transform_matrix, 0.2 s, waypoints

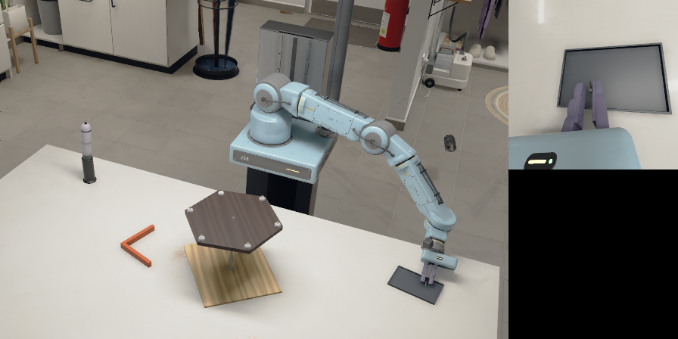R 410 642 17, 82 -1 -57, -1 -100 0, 12. Base. Camera 1850 564 1266, -79 -27 -56, -36 93 6
matrix: 0.574 -0.010 0.819 0.410 -0.006 -1.000 -0.008 0.642 0.819 0.000 -0.574 0.017; gripper: 0.012
base: 0.000 0.000 0.000

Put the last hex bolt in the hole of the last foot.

gripper: 0.000
